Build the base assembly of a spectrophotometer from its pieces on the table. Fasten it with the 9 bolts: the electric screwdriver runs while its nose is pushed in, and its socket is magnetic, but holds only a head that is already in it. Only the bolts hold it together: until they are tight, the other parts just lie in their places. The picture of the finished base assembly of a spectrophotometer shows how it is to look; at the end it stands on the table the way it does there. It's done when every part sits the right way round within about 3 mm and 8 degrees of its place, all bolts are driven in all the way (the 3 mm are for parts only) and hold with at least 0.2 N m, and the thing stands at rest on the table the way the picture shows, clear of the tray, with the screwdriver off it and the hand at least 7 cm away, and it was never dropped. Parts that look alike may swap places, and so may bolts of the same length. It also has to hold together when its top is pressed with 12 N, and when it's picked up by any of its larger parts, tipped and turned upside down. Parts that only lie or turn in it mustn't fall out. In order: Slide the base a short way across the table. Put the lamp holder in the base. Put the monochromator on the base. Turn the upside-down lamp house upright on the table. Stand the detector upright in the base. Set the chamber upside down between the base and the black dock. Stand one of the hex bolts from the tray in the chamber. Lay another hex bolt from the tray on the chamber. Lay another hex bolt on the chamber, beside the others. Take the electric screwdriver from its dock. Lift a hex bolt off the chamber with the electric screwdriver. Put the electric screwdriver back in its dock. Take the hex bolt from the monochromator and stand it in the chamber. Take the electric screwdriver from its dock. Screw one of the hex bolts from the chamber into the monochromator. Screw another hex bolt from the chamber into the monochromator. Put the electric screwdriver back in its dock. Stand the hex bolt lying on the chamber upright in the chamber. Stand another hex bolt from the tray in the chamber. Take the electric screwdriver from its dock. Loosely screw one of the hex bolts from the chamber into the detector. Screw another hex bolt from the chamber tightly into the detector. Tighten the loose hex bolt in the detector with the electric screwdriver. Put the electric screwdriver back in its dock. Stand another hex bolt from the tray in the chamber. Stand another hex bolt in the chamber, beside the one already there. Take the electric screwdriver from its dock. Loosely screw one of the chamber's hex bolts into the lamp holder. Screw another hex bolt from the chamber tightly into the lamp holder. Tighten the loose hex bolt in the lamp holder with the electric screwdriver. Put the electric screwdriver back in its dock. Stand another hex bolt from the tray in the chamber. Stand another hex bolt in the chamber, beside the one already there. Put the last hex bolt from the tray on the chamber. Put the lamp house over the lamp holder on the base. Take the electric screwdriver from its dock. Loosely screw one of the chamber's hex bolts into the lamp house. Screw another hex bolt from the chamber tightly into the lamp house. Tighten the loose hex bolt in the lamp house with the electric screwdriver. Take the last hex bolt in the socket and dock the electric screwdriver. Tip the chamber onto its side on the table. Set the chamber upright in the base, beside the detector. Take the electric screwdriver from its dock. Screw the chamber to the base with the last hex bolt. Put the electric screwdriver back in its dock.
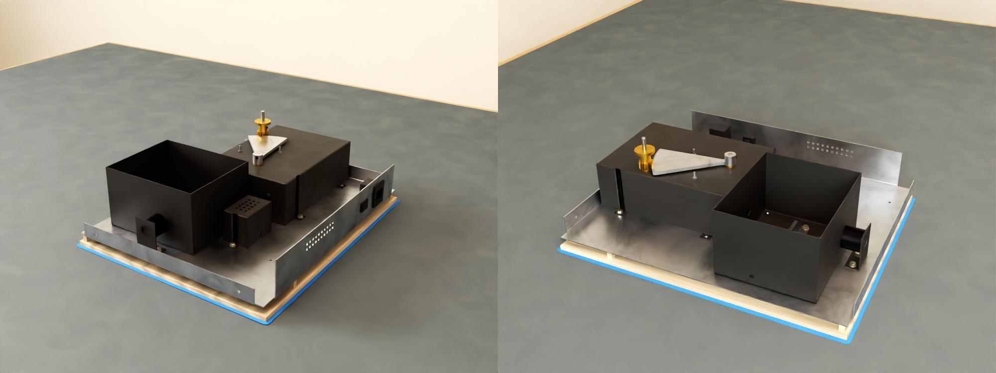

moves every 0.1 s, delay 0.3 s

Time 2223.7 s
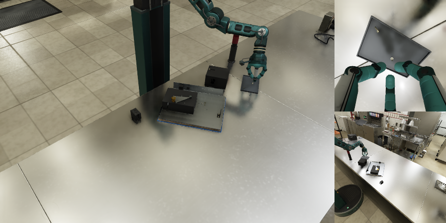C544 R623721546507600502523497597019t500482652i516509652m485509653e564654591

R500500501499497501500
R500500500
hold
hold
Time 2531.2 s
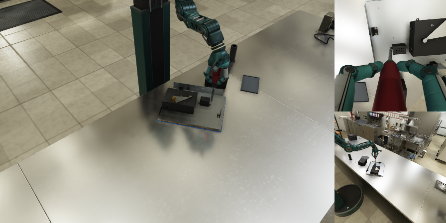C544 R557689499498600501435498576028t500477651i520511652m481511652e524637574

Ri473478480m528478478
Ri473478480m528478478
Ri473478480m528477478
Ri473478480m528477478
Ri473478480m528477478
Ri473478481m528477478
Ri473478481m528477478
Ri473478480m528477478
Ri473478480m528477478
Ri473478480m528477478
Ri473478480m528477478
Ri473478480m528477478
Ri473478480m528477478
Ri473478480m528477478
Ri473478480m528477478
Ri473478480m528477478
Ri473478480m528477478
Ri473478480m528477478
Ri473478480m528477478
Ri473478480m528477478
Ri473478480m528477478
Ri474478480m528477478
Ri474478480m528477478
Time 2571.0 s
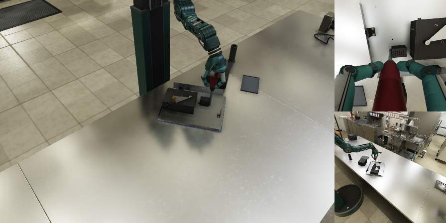C544 R555695499500600500435500576028t500477651i520511652m481511652e522639575

R500505500i477477482m525475479
Ri477477482m525475479
Ri477477482m525475479
Ri477477482m525475479
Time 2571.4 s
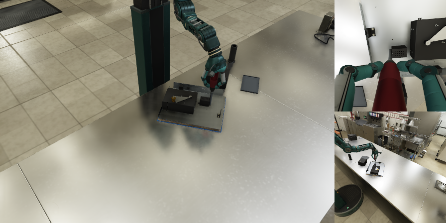C544 R555696499500600500435500576028t500477651i520511652m481511652e522639575

Ri477477482m525475479
Ri477477482m525475479
Ri477477482m525475479
Ri477477482m525475479
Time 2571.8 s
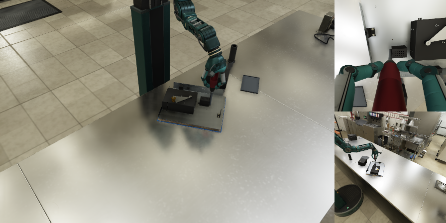C544 R555696499500600500435500576028t500477651i520511652m481511652e522639575

Ri477477482m525475479
Ri477477482m525475479
R500501500i477477482m525475479
R500498500i477477482m525475479
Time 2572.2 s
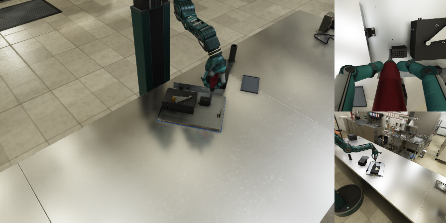C544 R555696499500600500435500576028t500477651i520511652m481511652e522639575

Ri477477482m525475479
Ri477477482m525475479
Ri477477482m525475479
Ri477477482m525475479
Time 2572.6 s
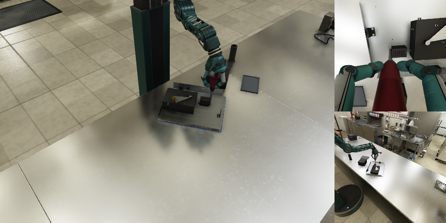C544 R555695499500600500435500576028t500477651i520511652m481511652e522639575

Ri477477482m525475479
Ri477477482m525475479
Ri477477482m525475479
Ri477477482m525475479
Ri477477482m525475479
Ri477477482m525475479
Ri477477482m525474479
Ri477477482m525474479
Ri477477482m525474479
Ri477477482m524474479
Ri477477482m524474479
Ri477477482m524474479
Ri477477482m524474479
Ri477477482m524474479
Ri477477482m524474479
Ri477477482m524474479
Ri477477482m524474479
Ri477477482m524474479
Ri477477482m524474479
Ri477477482m524474479
Ri477477482m524474479
Ri477477482m524474479
Ri477477482m524474479
Ri477477482m524474479
Ri477477482m524474479
Ri477477482m524474479
Ri477477482m524474479
Ri477477482m524474479
Ri477477482m524474479
Ri477477482m524474479
Ri477477482m524474479
Ri477477482m524474479
Ri477477482m524474479
Ri477477482m524474479
Ri477477482m524474479
Ri478477482m524474479
Ri478477482m524474479
Ri478477482m524474479
Ri478477482m524474479
Ri478477482m524474479
Ri478477482m524474479
R500498500i478477482m524474479
R500494501i478477482m524474479
R500486500i478477482m524474479
R501476499i478477482m524474479
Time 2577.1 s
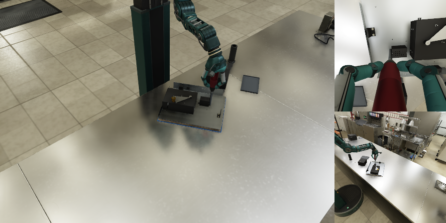C544 R555695499500600500435500576028t500477651i520511652m481511652e522639575

R502468499i478477482m524474479
R503460501i478477482m524474479
R503464511501496500500i478477482m524474479
R503478528501489500500i478477482m524474479
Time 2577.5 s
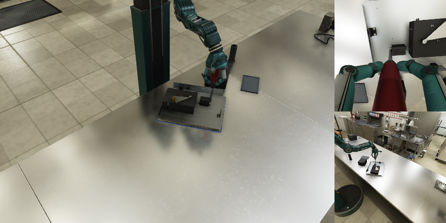C544 R555687499500600500435500576028t500477651i520511652m481511652e523638575

R503490541501484500500i478477482m524474479
R504493545500482500500i478477482m524474479
R505494545500482500500i478477482m524474479
R506495544501482500500i478477482m524474479
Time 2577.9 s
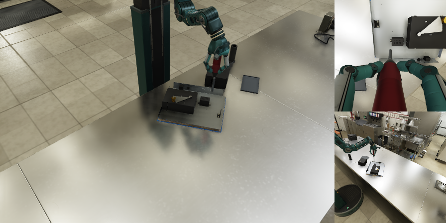C544 R557676509500600500425500566028t500477651i520511652m481511652e522641579

R506496544501482500500i478477482m524474479
R505496544501482500500i478477482m524474479
R504497545501482500500i478477482m524474479
R504498545500482500500i478477483m524474479
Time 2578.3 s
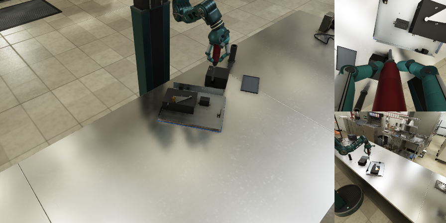C544 R559674528500600500410500544028t500477651i519511652m481511652e520646590

R504500543500483500500i478477483m524474479
R504501540501484500500i478477483m524474479
R503502533501486500500i478477482m524474479
R503501524501489500500i478477483m524474479
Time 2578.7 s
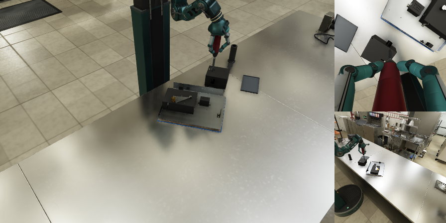C544 R562674547500600499402500519028t500477651i519511652m481511652e517649601

R502500515501494500500i478477483m524474479
R501500507i478477483m524474479
Ri478477483m524474479
Ri478477483m524474479
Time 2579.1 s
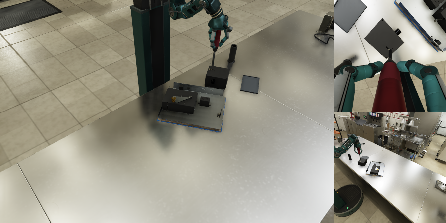C544 R563674558500600500400500503028t500477651i519511652m481511652e515650607

Ri478477483m524474479
R500498500500499500500i478477483m524474479
Ri478477483m524474479
R499499500500500500500i478477483m524474479
Ri478477483m524474479
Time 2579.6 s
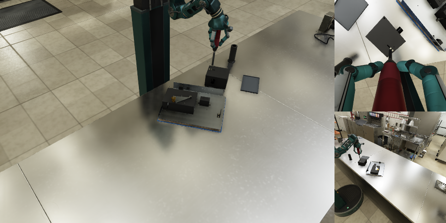C544 R563675558500600500400500502028t500477651i519511652m481511652e515650607

R500499500i478477483m524474479
Ri478477483m524474479
Ri478477483m524474479
Ri478477483m524474479
Ri478477483m524474479
Ri478477483m524474479
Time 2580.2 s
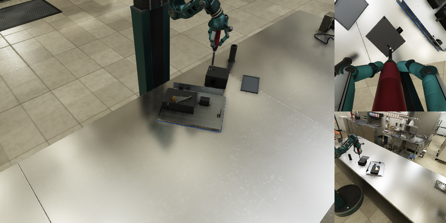C544 R563675558500600500400500502028t500477651i519511652m481511652e515650607

Ri478477483m524474479
Ri478477483m524474479
Ri478477483m524474479
Ri478477483m524474479
Ri478477483m524474479
Ri478477483m524474479
Ri478477483m524474479
Ri478477483m524474479
Ri478477483m524474479
Ri478477483m524474479
Ri478477483m524474479
Ri478477483m524474479
Ri478477483m524474479
Ri478477483m524474479
Ri478477483m524474479
Ri478477483m524474479
Ri478477483m524474479
Ri478477483m524474479
Ri478477483m524474479
Ri478477483m524474479
Ri478477483m524474479
Ri478477483m524474479
Ri478477483m524474479
Ri478477483m524474479
Ri478477483m524474479
Ri478477483m524474479
Ri478477483m524474479
Ri478477483m524474479
Ri478477483m524474479
Ri478477483m524474479
Ri478477483m524474479
R499502500i478477483m524474479
R499508501i478477483m524474479
R499512501i478477483m524474479
R499512501i478477483m524474479
R499509501i479477483m524474479
Ri479477483m524474479
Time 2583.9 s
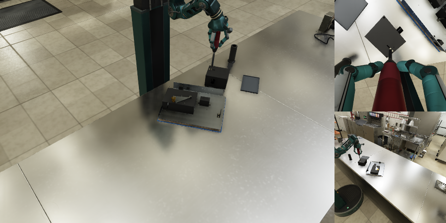C544 R563678559500600500400500502028t500477651i519511652m481511652e514650608

Ri479477483m524474479
Ri479477483m524474479
Ri479477483m524474479
Ri479477483m524474479
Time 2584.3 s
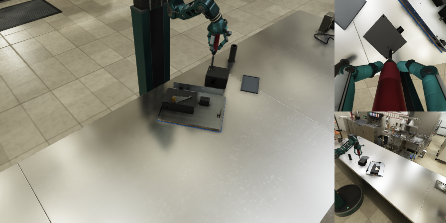C544 R563680559500600500400500502028t500477651i519511652m481511652e513651610

Ri479477483m524474479
Ri479477483m524474479
R500499500i479477483m524474479
R501501500i479477483m524474479
R501502500i479477483m524474479
R500502501i479477483m524474479
R500501501i479477483m524474479
R500500500i479477483m524474479
R499500500i479477483m524474479
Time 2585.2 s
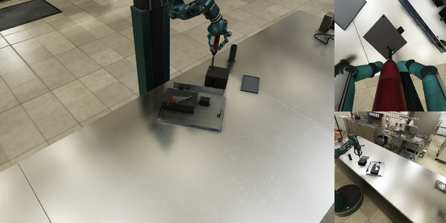C544 R563681559500600500400500502028t500477651i519511652m481511652e513651610

Ri479477483m524474479
Ri479477483m524473479
Ri479477483m524473479
Ri479477483m524473479
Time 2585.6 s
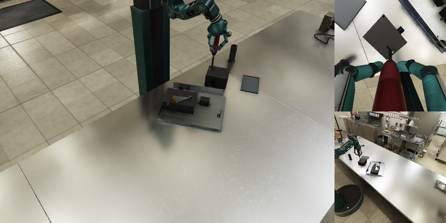C544 R563681559500600500400500502028t500477651i519511652m481511652e513651610

Ri479477483m524473479
Ri479477483m524473479
Ri479477483m524473479
Ri479477483m524473479
R501501500i479477483m524473479
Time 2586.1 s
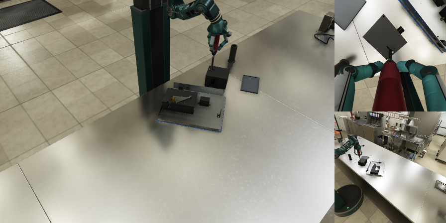C544 R563681559500600500400500502028t500477651i519511652m481511652e513651610

R502501499i479477483m524473479
R503501499i479477483m524473479
R504501498i479477483m524473479
R506501498i479477483m524473479
R506501498i479477483m524473479
R505501498t500527485i479477483m524473479
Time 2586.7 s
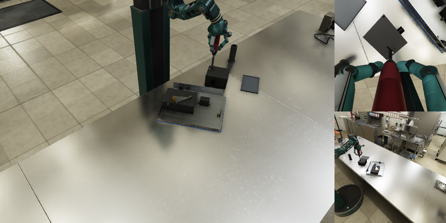C544 R564682559500600500400500502028t500477651i520511652m481511652e514651609

R505501498t500526486i479477483m524473479
R505501499i479477483m524473479
R505501499i479477483m524473479
R505499498i479477483m524473479
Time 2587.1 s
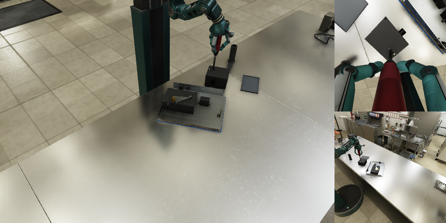C544 R566682558499600500400499502028t500477651i519511652m481511652e515650608

R504498498i479477483m524473479
Ri479477483m524473479
Ri479477483m524473479
Ri479477483m524473479
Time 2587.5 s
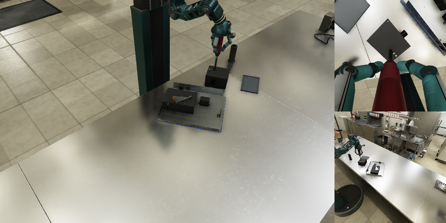C544 R568682557500600500400500502028t500477651i519511652m481511652e516650607

R500499500i479477483m524473479
Ri479477483m524473479
Ri479477483m524473479
Ri479477483m524473479
Ri479477483m524473479
Ri479477483m524473479
Ri479477483m524473479
Ri479477483m524473479
Ri479477483m524473479
Ri479477483m524473479
Ri479477483m524473479
Ri479477483m524473479
Ri479477483m524473479
Ri479477483m524473479
Ri479477483m524474479
Ri479477483m524474479
Ri479477483m524474479
R499497500i479477483m524474479
R498495501i479477483m524474479
R497491501i479477483m524474479
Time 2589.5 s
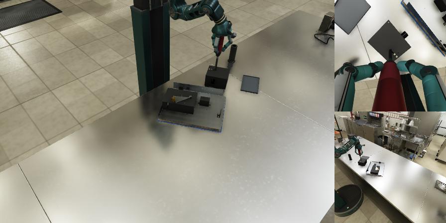C544 R568682557500600500400500502028t500477651i519511652m481511652e516650607

R495488503i479477483m524474479
R493485506i479477483m524474479
R493487508i479477483m524474479
R496492505i479477483m524474479
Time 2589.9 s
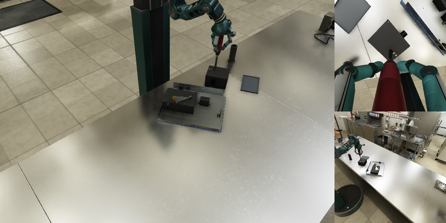C544 R567679557500600500400500503028t500477651i519511652m481511652e516650607

R499497502i479477483m524474479
Ri479477483m524474479
Ri479477483m524474479
Ri479477483m524474479
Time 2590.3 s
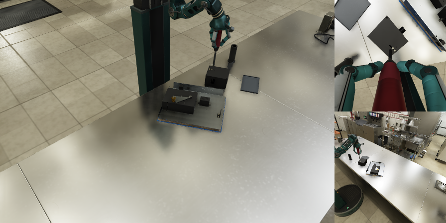C544 R565676560500600500400500503028t500477651i519511652m481511652e515650608

Ri479477483m524474479
Ri479477483m524474479
Ri479477483m524474479
Ri479477483m524474479
Ri479477483m524474479
Ri479477483m524474479
Ri479477483m524474479
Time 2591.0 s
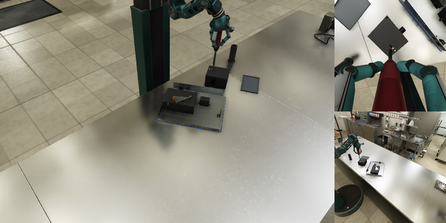C544 R565676560500600500400500502028t500477651i519511652m481511652e515650608

Ri479477483m524474479
Ri479477483m524474479
Ri479477484m524474479
Ri479477484m524474479
Ri479477483m524474479
Ri479477483m524474479
Ri479477483m524474479
Ri479477484m524474479
Ri479477484m524474479
Ri479477484m524474479
Ri479477483m524474479
Ri479477483m524474479
Ri479477484m524474479
Ri479477484m524474479
Ri479477484m524474479
Ri479477484m524474479
Ri479477484m524474479
Ri479477484m524474479
Ri479477484m524474479
Ri479477484m524474479
Ri479477484m524474479
Ri479477484m524474479
Ri479477484m524474479
Ri479477484m524474479
Ri479477484m524474479
R496497498i479477484m524474479
R492495496i479477484m524474479
R494496497i479477484m524474479
R497498499i480477484m524474479
Ri480477484m524474479
Ri480477484m524474479
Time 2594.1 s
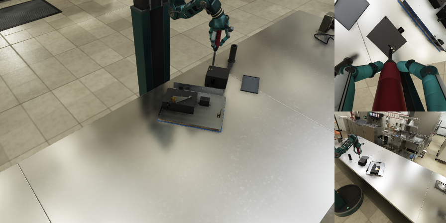C544 R563675559500600500400500502028t500477651i519511652m481511652e515650607

Ri480477484m524474479
Ri480477484m524474479
Ri480477484m524474479
Ri480477484m524474479
Ri480477484m524474479
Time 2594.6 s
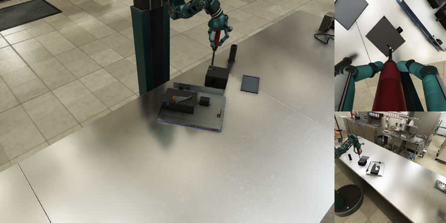C544 R563675559500600500400500502028t500477651i520511652m481511652e515650607

R500502500i480477484m524474479
R500508500i480477484m524474479
R500513500i480477484m524474479
R500512500i480477484m524474479
R499508500i480477484m524474479
Ri480476484m524474479
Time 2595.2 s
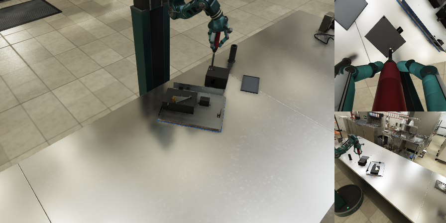C544 R563678558500600500400500503028t500477651i520511652m481511652e514650608

Ri480476484m524474479
Ri480476484m524474479
Ri480476484m524474479
Ri480476484m524474479
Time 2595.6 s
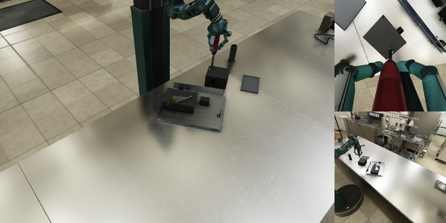C544 R563680558500600500400500502028t500477651i519511652m481511652e514651609

Ri480476484m524474479
Ri480476484m524474479
Ri480476484m524474479
R500500500i480476484m524474479
R501501500i480476484m524474479
R501502501i480476484m524474479
R500502501i480476484m524474479
Ri480476484m524474479
Ri480476484m524474479
Ri480476484m524474479
